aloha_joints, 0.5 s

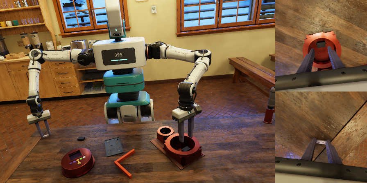R joints -9 100 -43 100 -87 37 -24, 255 -554 15, 0 -1 -100, 49 -87 0, 35. L joints 83 53 -96 86 87 -78 -115, 508 334 126, 0 0 -100, 53 -85 0, 47. Torso joints 409. Base. Camera 1257 175 718, -91 -7 -40, -3 99 -10
[1.447, 0.926, -1.671, 1.493, 1.510, -1.363, -2.005, 0.36, -0.164, 1.747, -0.743, 1.742, -1.515, 0.654, -0.423, 0.27, 0.409, 0.000, 0.000, 0.000]

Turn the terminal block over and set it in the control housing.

[1.432, 0.935, -1.650, 1.561, 1.669, -1.272, -1.774, 0.21, -0.122, 1.843, -0.773, 1.795, -1.395, 0.659, -0.471, 0.00, 0.404, 0.000, 0.000, 0.000]
